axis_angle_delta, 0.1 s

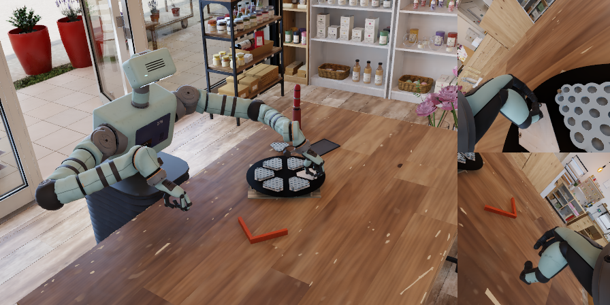R 504 -260 147, 0 0 -100, 98 18 0, 18, tips 14 18 91, 14 60 92, 5 36 62. L 697 289 37, -3 -1 -100, -95 -31 3, 0, tips 14 -31 90, 16 -44 92, 5 -37 54. Base. Camera 1402 -1101 1007, -55 68 -48, 80 59 -7

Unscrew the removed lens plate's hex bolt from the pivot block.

right position: 0.0 0.0 0.0; rotation: 0.57 -0.78 0.25 0.1; gripper: 1.8; thumb: 0.0 0.0 0.0; index: 0.0 0.0 0.0; middle: 0.0 0.0 0.0
left position: 0.0 0.0 0.0; rotation: 0.00 0.00 1.00 13.0; gripper: 0.0; thumb: 0.1 -0.2 -0.1; index: 0.1 0.3 -0.2; middle: 0.0 0.0 0.0
base: 0.0 0.0 0.0
